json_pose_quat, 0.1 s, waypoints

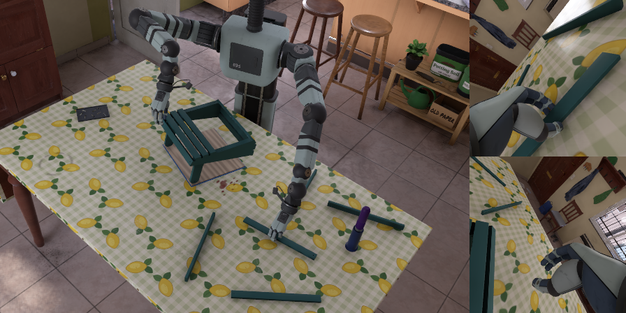R 504 -200 278, -1 0 -100, 100 0 -1, 24, tips 13 21 105, 19 58 105, 5 58 105, -8 33 55. L 651 347 12, 0 -1 -100, -98 19 0, 21, tips 13 -20 104, 20 -54 105, 5 -54 105, -8 -36 47. Base. Camera 1766 503 1449, -69 -22 -69, -36 93 7
{"right": {"position": [0.504, -0.200, 0.278], "rotation": [0.005, -0.706, -0.708, 0.004], "gripper": 0.024, "thumb": [0.013, 0.021, 0.105], "index": [0.019, 0.058, 0.105], "middle": [0.005, 0.058, 0.105], "ring": [-0.008, 0.033, 0.055]}, "left": {"position": [0.651, 0.347, 0.012], "rotation": [0.001, 0.636, -0.772, 0.002], "gripper": 0.021, "thumb": [0.013, -0.020, 0.104], "index": [0.020, -0.054, 0.105], "middle": [0.005, -0.054, 0.105], "ring": [-0.008, -0.036, 0.047]}, "base": [0.000, 0.000, 0.000]}

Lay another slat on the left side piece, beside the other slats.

{"right": {"position": [0.504, -0.201, 0.278], "rotation": [0.009, -0.710, -0.704, 0.002], "thumb": [0.012, 0.021, 0.105], "middle": [0.005, 0.059, 0.105]}, "left": {"position": [0.651, 0.347, 0.022], "rotation": [0.000, 0.633, -0.774, 0.003], "gripper": 0.006, "thumb": [0.015, -0.042, 0.097], "index": [0.019, -0.042, 0.101], "middle": [0.004, -0.043, 0.101]}}
